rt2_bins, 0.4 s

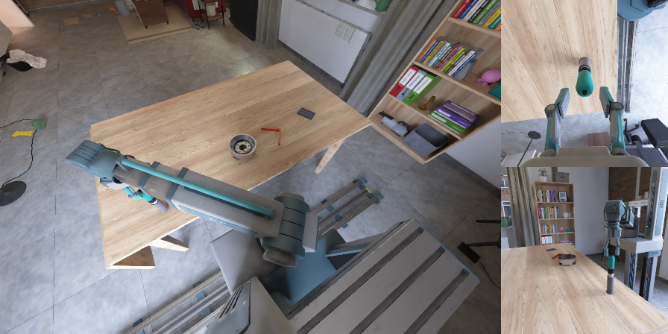R 466 390 236, 1 -1 -100, -99 11 -1, 52. Base. Camera 14 136 844, 45 -26 -85, -50 -87 0

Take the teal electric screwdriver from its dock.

0 127 127 87 128 128 128 127 128 128 128
